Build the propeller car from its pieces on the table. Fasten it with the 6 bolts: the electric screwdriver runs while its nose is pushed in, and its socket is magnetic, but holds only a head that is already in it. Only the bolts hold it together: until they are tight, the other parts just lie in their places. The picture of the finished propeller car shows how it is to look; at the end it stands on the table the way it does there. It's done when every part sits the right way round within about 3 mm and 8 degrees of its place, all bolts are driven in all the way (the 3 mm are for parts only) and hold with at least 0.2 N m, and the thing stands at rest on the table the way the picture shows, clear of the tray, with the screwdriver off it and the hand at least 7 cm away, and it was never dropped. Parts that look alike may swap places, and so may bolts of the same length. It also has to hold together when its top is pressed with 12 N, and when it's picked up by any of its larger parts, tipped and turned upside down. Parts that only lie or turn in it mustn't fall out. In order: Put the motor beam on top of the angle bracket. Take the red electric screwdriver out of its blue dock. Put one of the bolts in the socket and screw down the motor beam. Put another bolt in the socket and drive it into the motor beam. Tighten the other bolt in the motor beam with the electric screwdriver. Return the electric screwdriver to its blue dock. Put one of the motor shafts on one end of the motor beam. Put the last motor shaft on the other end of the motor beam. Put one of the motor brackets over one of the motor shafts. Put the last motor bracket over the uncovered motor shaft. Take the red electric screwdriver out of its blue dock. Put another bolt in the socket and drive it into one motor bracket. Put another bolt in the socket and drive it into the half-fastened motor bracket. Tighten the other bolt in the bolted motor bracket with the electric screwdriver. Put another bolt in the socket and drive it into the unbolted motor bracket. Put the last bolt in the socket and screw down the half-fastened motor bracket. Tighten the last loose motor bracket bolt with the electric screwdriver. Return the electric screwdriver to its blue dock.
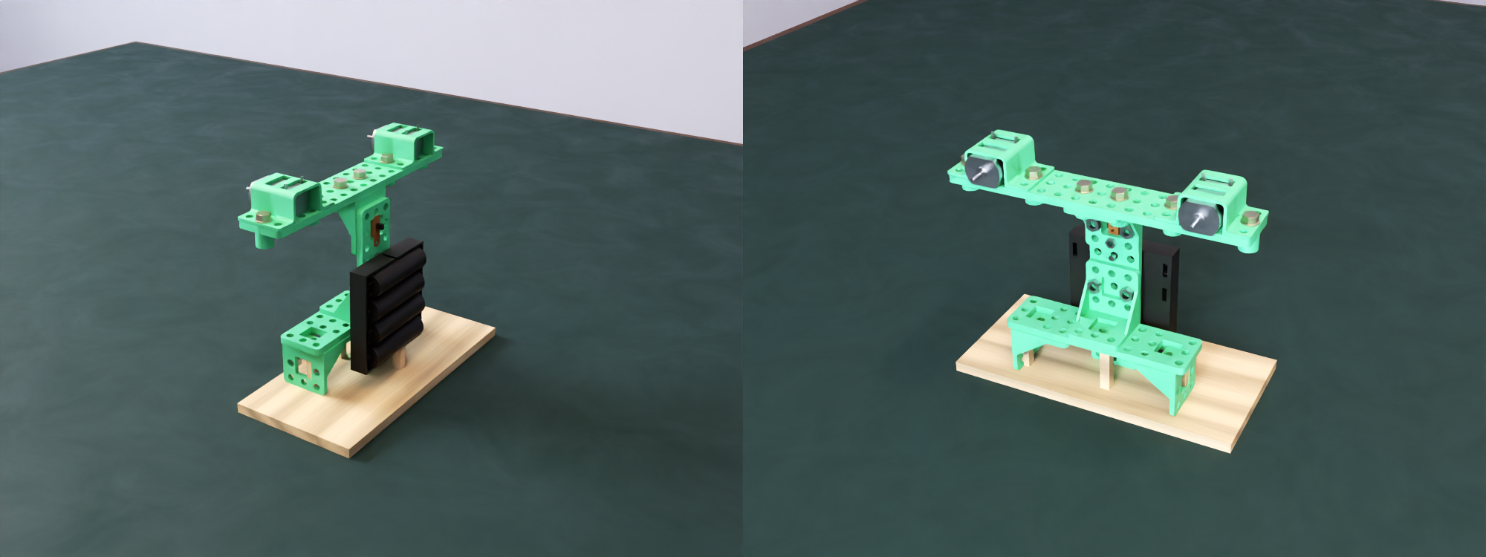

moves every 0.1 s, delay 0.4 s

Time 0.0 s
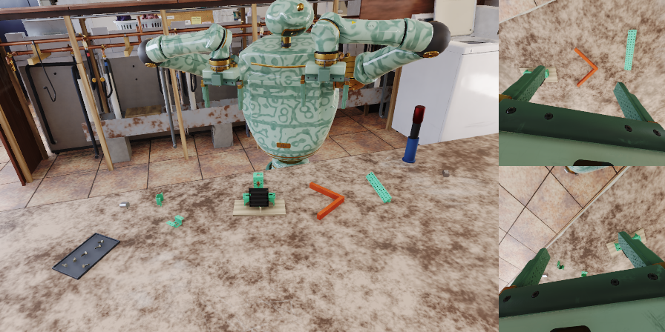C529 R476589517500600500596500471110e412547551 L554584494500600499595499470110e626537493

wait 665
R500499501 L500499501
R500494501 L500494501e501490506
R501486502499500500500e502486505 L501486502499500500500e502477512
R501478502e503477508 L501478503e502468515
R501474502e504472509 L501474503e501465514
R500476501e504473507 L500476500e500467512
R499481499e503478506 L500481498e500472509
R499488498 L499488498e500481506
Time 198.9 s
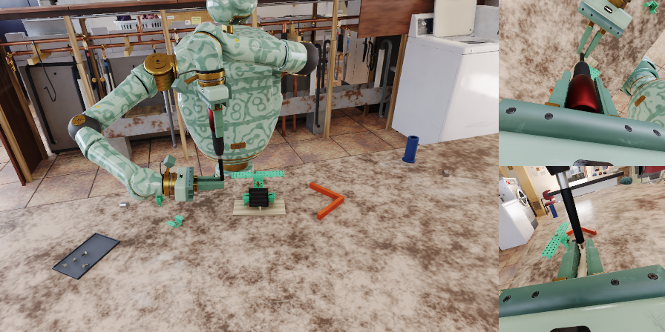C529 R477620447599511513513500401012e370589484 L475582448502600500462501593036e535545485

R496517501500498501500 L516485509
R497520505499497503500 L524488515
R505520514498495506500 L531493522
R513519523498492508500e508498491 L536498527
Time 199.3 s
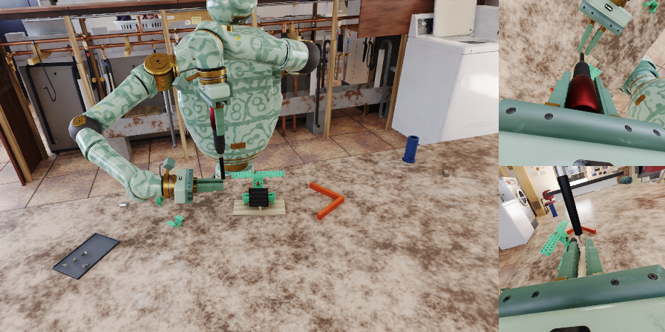C529 R477623447599511513513500401012e371590484 L477580448502600500462501593036e536544485

R519518529498490509500 L536503529
R522517532497490510494 L533507528
R523516531497490510500 L528511524
R523515527498490509500 L521514520
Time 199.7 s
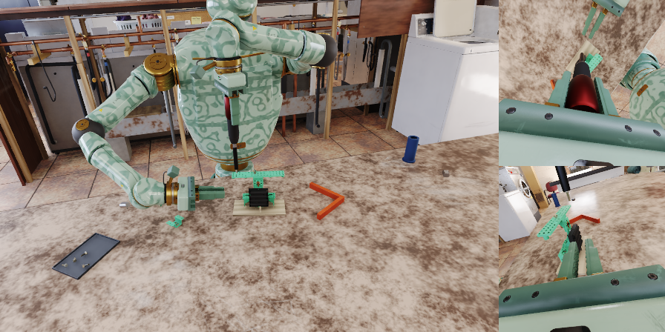C529 R477631451597517519519499402012e373592484 L487577455501600499462502593036e548540487

R520513519499493506500 L513515512
R514510510499497503500 L506513505
R506507505 L501507502
R501505502
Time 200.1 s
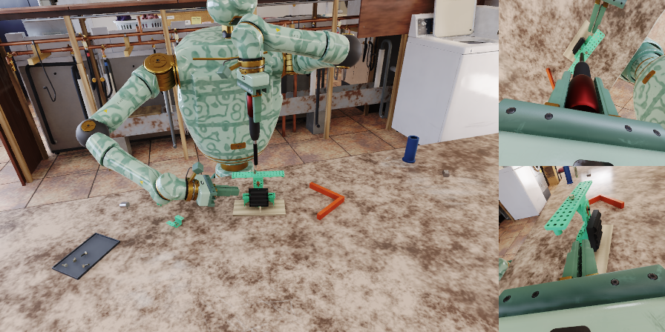C529 R487639464590531532534500406003e378591478 L501581466501600499462501593036e566542490

R500504501
R500504501
R500504501
R500505501
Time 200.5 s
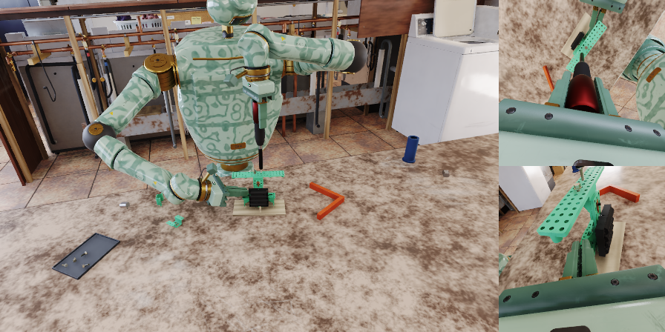C529 R492643468587535536538501408003e384592475 L503586468502600500462501593036e570546491

hold
hold
hold
hold
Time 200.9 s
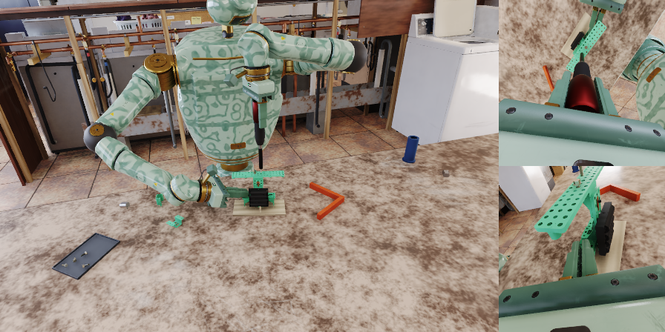C529 R492644468587534536538500408003e385593475 L503586468502600500462501593036e570546491

hold
hold
hold
hold
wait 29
